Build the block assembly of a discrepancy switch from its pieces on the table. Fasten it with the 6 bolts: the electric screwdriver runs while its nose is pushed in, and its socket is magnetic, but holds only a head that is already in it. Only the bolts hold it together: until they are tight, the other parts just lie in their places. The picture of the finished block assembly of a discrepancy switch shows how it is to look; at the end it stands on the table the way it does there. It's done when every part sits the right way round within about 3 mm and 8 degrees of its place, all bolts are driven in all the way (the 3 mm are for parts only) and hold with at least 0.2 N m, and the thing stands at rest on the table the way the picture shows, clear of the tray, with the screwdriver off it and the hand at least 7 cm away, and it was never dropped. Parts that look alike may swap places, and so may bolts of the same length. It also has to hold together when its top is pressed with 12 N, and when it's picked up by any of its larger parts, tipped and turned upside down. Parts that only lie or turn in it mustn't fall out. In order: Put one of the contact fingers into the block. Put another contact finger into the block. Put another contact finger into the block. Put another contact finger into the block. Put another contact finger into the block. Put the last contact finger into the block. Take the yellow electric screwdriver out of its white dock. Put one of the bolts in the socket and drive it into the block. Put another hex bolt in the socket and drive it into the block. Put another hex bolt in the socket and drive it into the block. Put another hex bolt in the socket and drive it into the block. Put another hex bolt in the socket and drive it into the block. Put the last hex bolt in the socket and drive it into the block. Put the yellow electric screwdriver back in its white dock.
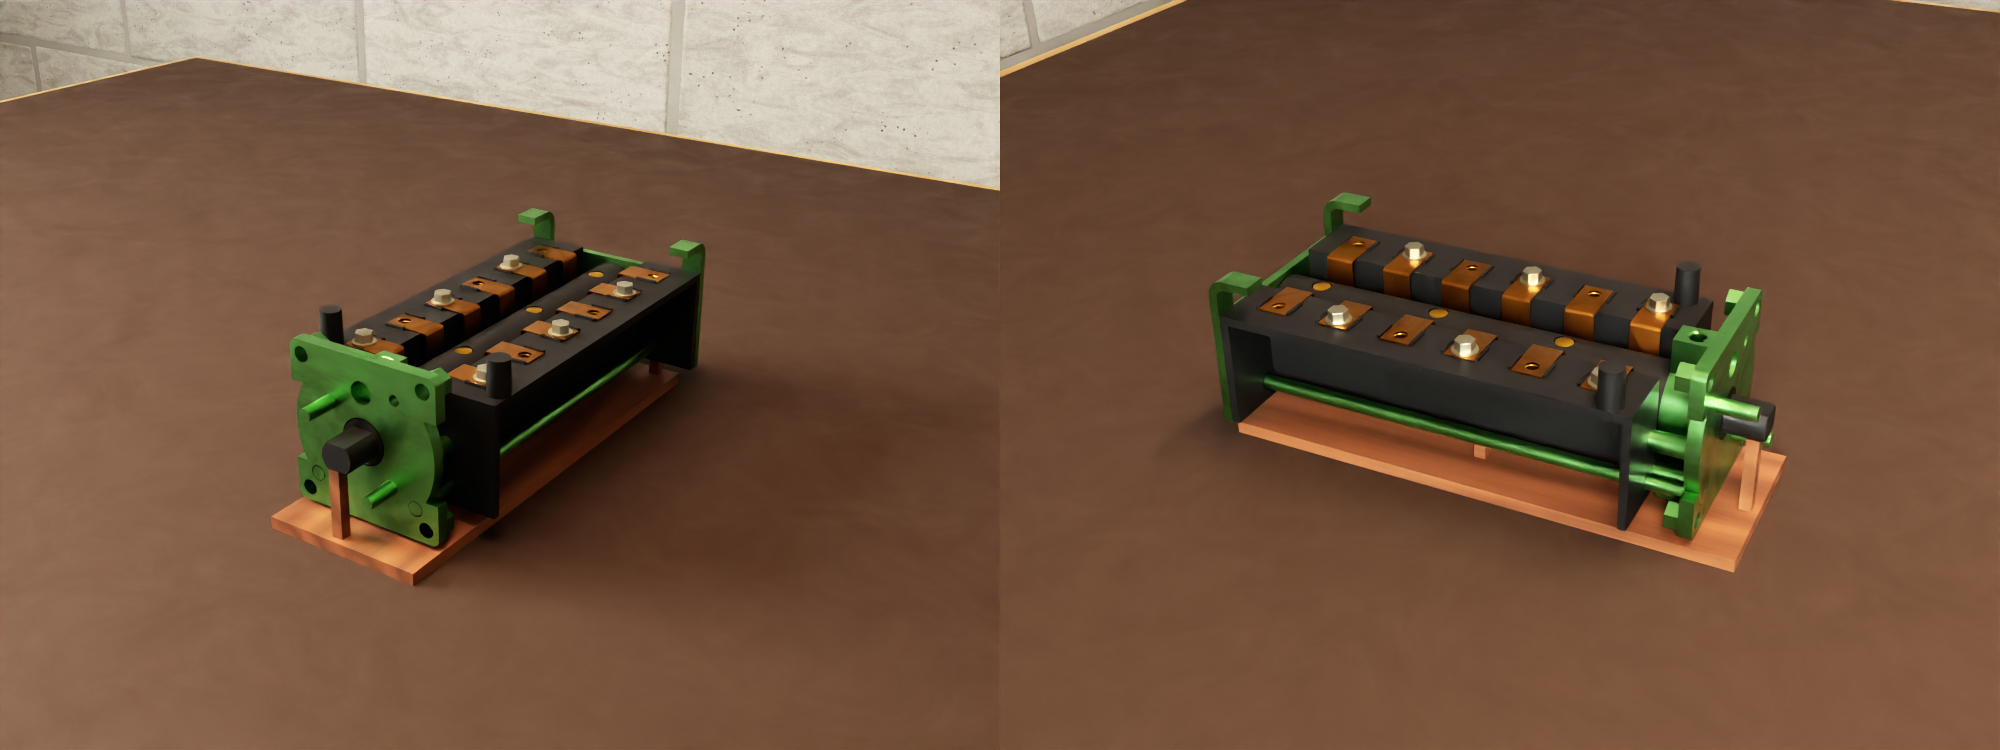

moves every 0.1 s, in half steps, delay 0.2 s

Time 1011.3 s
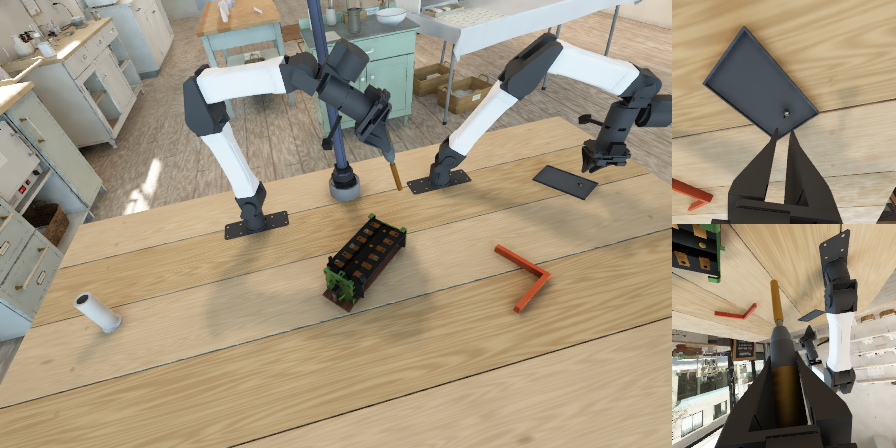C544 R520605419580560497504500600029 L668655444503598482596492475016

L500506496500502500500
hold
hold
hold
hold
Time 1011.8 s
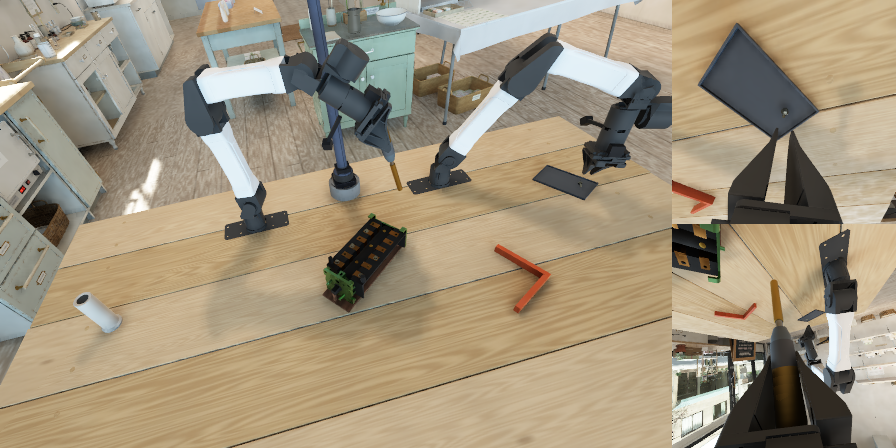C544 R520605419580560497504500600029 L669655444504598482596492474016

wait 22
L498506494500500500500
L497518493498498501500
L495534493499494503500
L495544493501492502500
L497548493501492502500
L497544493
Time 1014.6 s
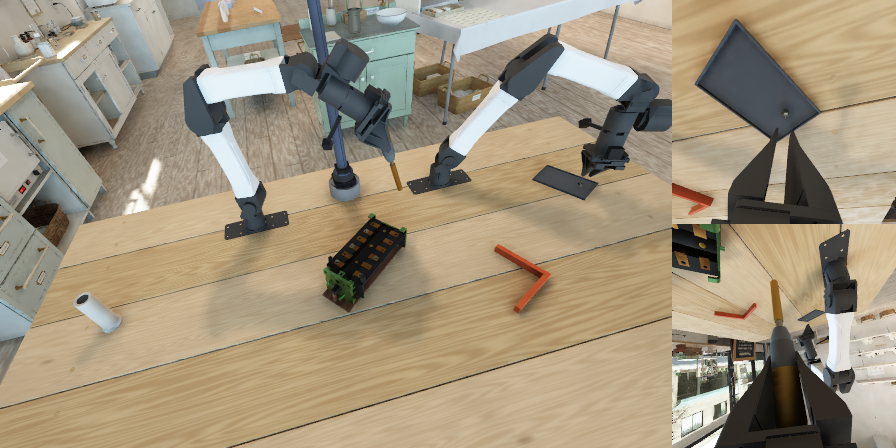C544 R520605419580560497504500600029 L668659443504598482597492476016

L498538494
L498528496
L499520498
L497514499
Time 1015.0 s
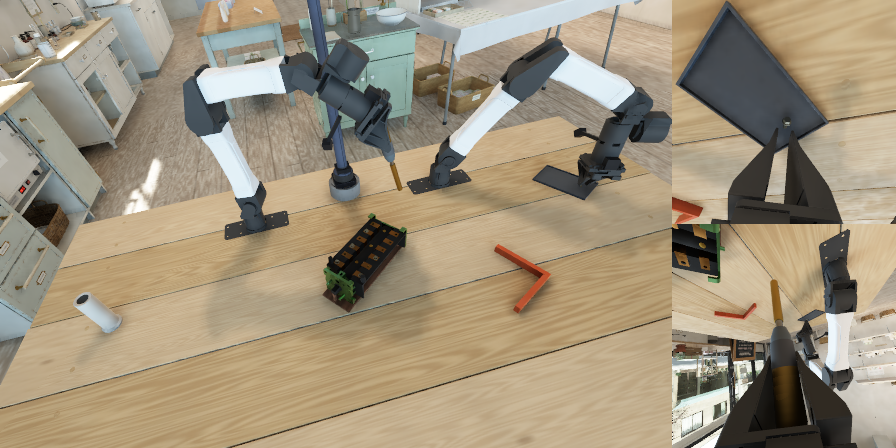C544 R520605419580560497504500600029 L668665442504598482597492479016

hold
hold
hold
hold
